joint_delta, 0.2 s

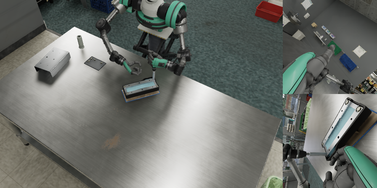R joints 73 20 -75 78 128 -42 46, 487 174 113, -60 80 5, 64 52 -56, 7, tips 17 31 106, 18 63 108, 6 43 74, -10 40 66, -22 40 59. L joints 32 26 17 95 122 -90 25, 468 226 269, -46 -88 7, -88 45 -18, 0, tips 67 -94 79, 22 -40 72, 5 -39 72, -11 -36 70, -28 -42 72. Torso joints 169. Base. Camera 1542 853 1349, -53 -35 -77, -54 84 -1

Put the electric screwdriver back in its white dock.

R500501500502500501500501t500500500i500500500m500500500r500500499l500500499 L507504501509503507517500t497498500i500500496m500498495r500498495l500500499
